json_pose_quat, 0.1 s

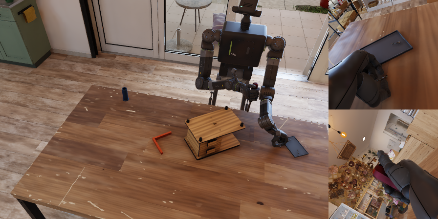R 484 155 1123, 6 96 28, 99 -9 10, 0, tips 67 96 77, 21 34 81, 5 28 67, -11 27 62, -27 37 71. L 546 335 758, 24 14 -96, 50 -87 0, 5, tips 18 -33 106, 18 -62 108, 6 -43 74, -10 -40 66, -21 -39 59. Base. Camera 1743 -56 2065, -70 -20 -69, -27 96 -1
{"right": {"position": [0.484, 0.155, 1.123], "rotation": [0.517, -0.417, -0.431, -0.611], "gripper": 0.000, "thumb": [0.067, 0.096, 0.077], "index": [0.021, 0.034, 0.081], "middle": [0.005, 0.028, 0.067], "ring": [-0.011, 0.027, 0.062], "little": [-0.027, 0.037, 0.071]}, "left": {"position": [0.546, 0.335, 0.758], "rotation": [0.037, -0.957, -0.255, -0.135], "gripper": 0.005, "thumb": [0.018, -0.033, 0.106], "index": [0.018, -0.062, 0.108], "middle": [0.006, -0.043, 0.074], "ring": [-0.010, -0.040, 0.066], "little": [-0.021, -0.039, 0.059]}, "base": [0.000, 0.000, 0.000]}

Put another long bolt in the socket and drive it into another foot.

{"right": {"rotation": [0.516, -0.418, -0.433, -0.610], "thumb": [0.064, 0.095, 0.080], "index": [0.021, 0.033, 0.075], "middle": [0.005, 0.030, 0.061], "ring": [-0.011, 0.028, 0.057], "little": [-0.027, 0.038, 0.069]}, "left": {"position": [0.546, 0.335, 0.757], "thumb": [0.018, -0.033, 0.107], "ring": [-0.010, -0.041, 0.066], "little": [-0.021, -0.039, 0.060]}}
